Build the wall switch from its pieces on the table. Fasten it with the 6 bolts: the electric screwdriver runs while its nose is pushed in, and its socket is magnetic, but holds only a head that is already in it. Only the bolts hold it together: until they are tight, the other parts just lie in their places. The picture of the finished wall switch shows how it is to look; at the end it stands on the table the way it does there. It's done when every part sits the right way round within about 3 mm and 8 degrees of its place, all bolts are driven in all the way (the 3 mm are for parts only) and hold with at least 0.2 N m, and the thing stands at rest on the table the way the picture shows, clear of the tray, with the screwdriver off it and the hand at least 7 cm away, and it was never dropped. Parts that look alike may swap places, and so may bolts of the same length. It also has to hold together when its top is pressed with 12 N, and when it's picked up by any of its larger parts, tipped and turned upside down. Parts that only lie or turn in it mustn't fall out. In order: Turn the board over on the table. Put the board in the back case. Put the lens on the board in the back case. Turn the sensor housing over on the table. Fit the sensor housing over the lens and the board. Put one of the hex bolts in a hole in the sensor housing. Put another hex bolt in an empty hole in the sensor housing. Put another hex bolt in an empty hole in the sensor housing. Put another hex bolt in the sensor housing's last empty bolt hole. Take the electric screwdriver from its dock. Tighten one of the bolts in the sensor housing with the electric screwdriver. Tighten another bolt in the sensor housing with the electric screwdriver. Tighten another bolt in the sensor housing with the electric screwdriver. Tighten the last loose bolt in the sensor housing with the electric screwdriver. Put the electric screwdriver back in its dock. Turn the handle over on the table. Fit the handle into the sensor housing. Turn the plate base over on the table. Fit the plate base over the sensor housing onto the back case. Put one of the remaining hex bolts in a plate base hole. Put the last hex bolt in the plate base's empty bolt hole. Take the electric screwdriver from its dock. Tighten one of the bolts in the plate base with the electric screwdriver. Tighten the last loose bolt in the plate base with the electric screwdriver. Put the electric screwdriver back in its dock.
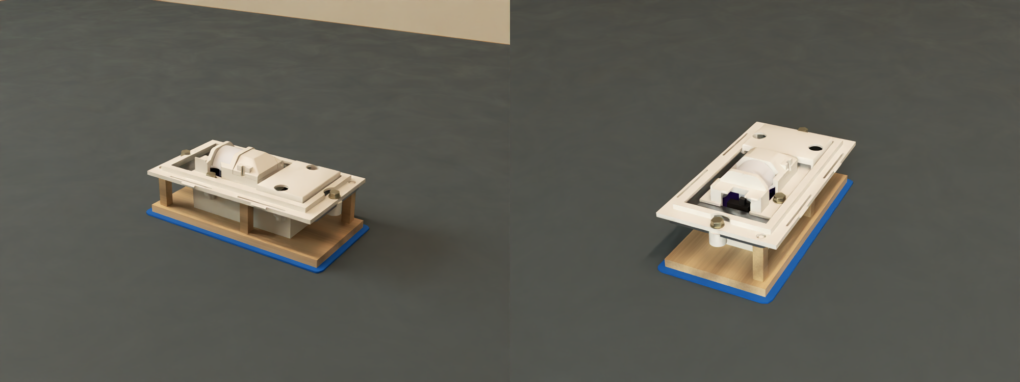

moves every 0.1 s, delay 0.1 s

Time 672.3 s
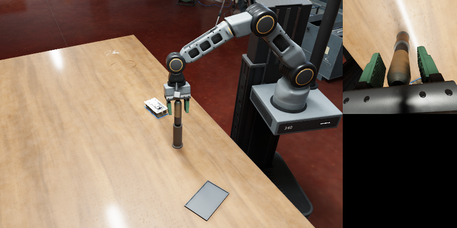C538 R506688497505596474402501481056e579606526

R500500500500500500460
R500500500500500500460
hold
R500500500500500500460
R500500500500500500460
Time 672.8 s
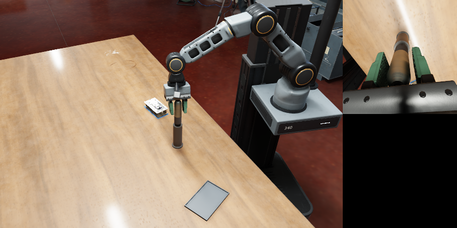C538 R506688497505596474402501481036e579606526

hold
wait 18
R500499500
R500490500
R500478500
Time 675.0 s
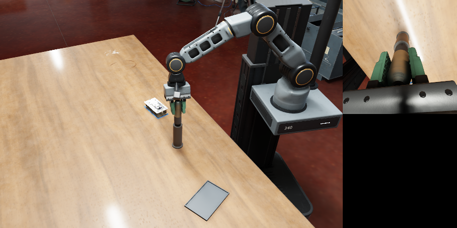C538 R506688497506596474402501481030e579606526

R500464500
R501457500
R501453500
R500452500
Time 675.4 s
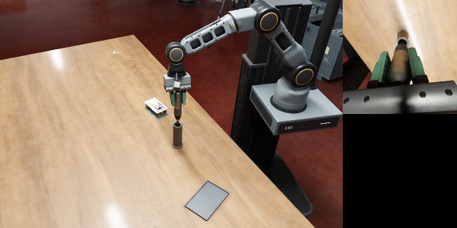C538 R506675497506596474402501481030e582603527

R498453502500502500500
R496455506500505500500
R488473521501515500500
R479496538501527500500
